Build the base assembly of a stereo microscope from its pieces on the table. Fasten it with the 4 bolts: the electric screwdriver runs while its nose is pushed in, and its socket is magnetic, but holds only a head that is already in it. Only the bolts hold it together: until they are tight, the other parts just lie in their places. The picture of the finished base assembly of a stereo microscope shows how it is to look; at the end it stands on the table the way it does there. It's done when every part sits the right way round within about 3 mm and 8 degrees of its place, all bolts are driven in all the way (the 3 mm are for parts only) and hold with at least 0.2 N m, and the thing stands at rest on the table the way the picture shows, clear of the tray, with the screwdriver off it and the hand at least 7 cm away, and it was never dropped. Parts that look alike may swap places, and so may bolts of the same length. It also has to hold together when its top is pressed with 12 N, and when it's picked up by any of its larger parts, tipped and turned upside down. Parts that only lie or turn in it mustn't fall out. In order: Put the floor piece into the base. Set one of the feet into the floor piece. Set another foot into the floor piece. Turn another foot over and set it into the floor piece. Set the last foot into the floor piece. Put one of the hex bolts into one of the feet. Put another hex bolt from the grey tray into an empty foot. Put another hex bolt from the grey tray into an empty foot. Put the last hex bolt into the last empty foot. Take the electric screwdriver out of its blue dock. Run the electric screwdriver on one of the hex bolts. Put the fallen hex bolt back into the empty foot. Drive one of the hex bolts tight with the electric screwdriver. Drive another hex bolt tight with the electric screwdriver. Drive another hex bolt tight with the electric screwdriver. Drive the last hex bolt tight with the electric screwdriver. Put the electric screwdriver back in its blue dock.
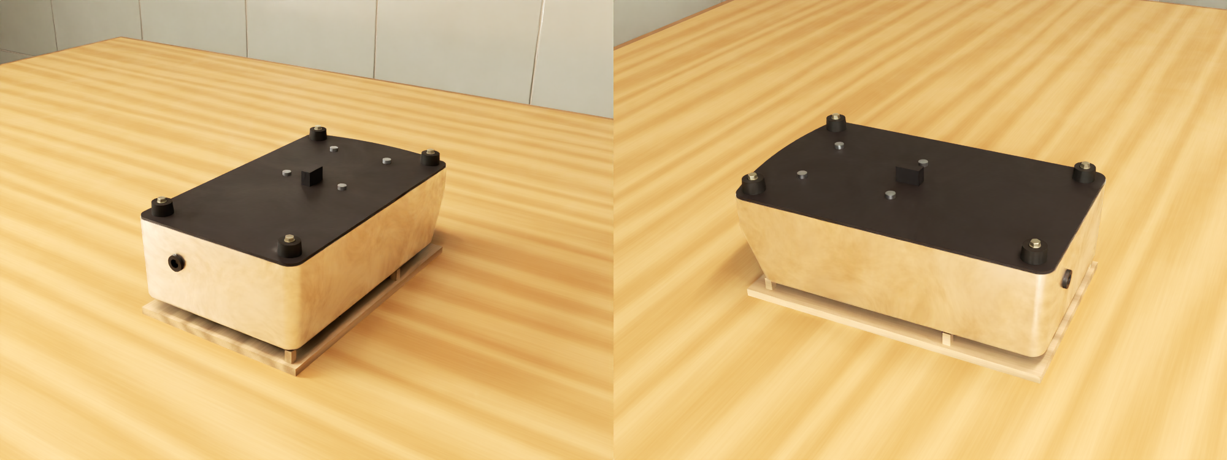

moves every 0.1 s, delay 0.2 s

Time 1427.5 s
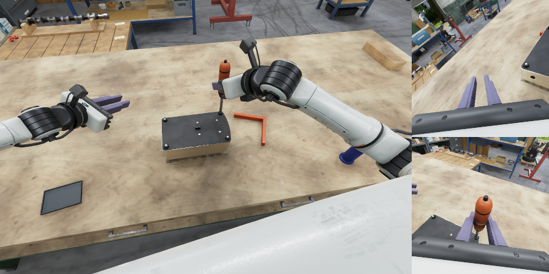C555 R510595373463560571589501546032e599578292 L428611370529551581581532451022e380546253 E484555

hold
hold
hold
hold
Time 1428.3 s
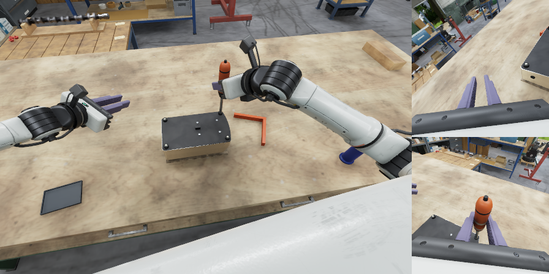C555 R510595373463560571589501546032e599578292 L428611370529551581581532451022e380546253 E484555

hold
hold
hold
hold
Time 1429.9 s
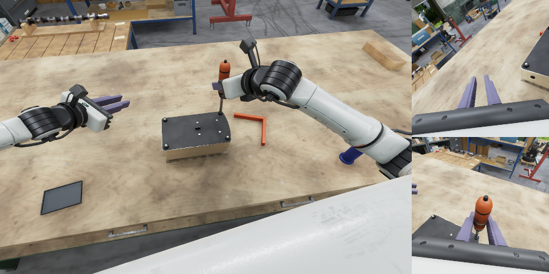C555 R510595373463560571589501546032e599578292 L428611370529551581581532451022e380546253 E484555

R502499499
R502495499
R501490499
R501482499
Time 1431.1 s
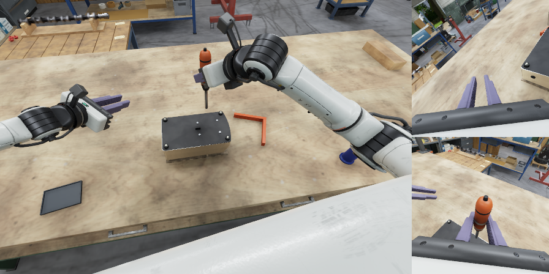C555 R493586369456562565583500556032e588576300 L428611370529551581581532451022e380546253 E484555

R452500491500490501500
R455500491501490501500
R460500491501491501500
R468501493501493501500
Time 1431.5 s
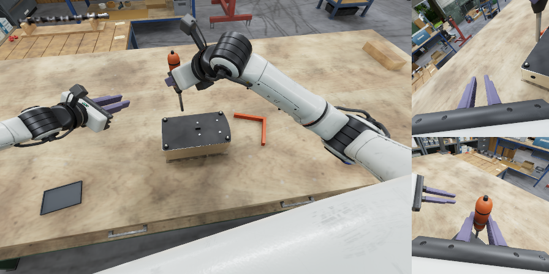C555 R472586365446562557573500569032e574577305 L428611370529551581581532451022e380546253 E484555

R476503495501495501500
R486505497500496501500
R494506498
R499504499
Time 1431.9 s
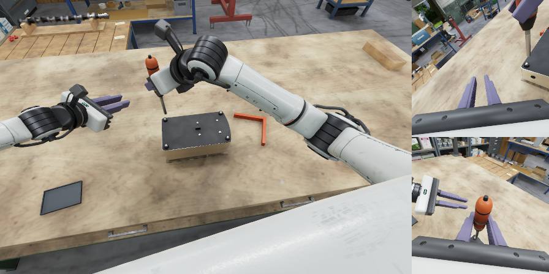C555 R459587363440561552566500576032e565577307 L428611370529551581581532451022e380546253 E484555

R500502499
hold
hold
hold
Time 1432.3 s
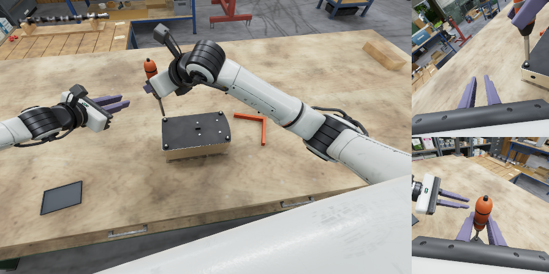C555 R458589362440561551565501576032e565577307 L428611370529551581581532450022e380546253 E484555

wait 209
R500501501
R499504502
R499504502
hold
hold
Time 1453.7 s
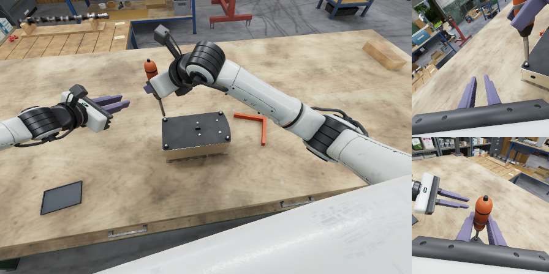C555 R458590363440561551565501576032e565578306 L428611370529551581581532450022e380546253 E484555

hold
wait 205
R500501499
R500503499
R500505500
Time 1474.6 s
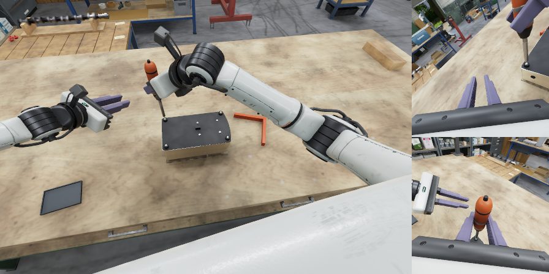C555 R458591363440561551565501576032e565578306 L428611370529551581581532450022e380546253 E484555

R501505500
R501503500
R500501500
R500501500
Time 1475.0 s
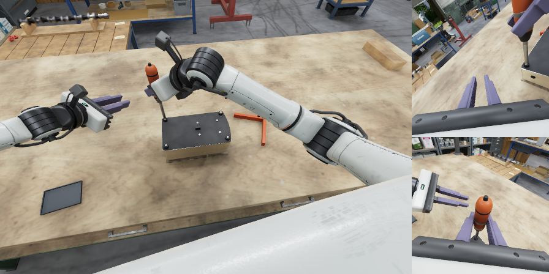C555 R458593363440561551565501576032e565579306 L428611370529551581581532450022e380546253 E484555

R500501499
R500501499
R500501500
R500501500
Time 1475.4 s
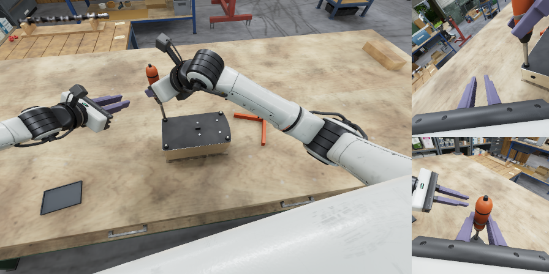C555 R458594363440561551565501576032e565579305 L428611370529551581581532450022e380546253 E484555

R500502500
R500500500
hold
hold
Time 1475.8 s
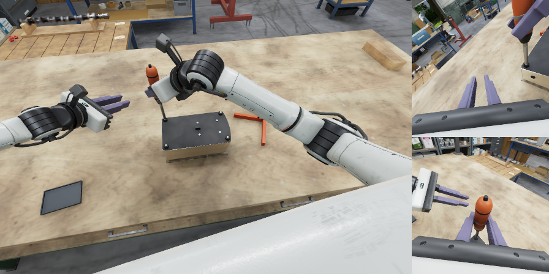C555 R458594363440561551565501576032e565579305 L428611370529551581581532451022e380546253 E484555

hold
hold
hold
hold
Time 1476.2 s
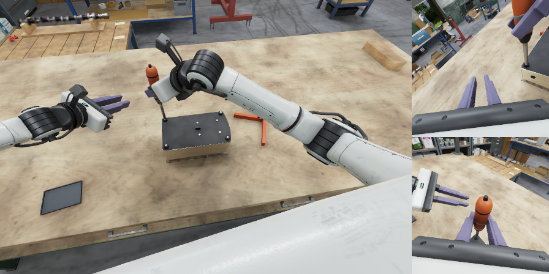C555 R458594363440561551565501576032e565579305 L428611370529551581581532450022e380546253 E484555

hold
hold
hold
hold
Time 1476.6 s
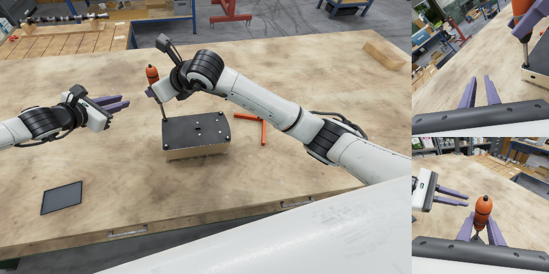C555 R458594363440561551565501576032e565579305 L428611370529551581581532450022e380546253 E484555

hold
hold
hold
hold
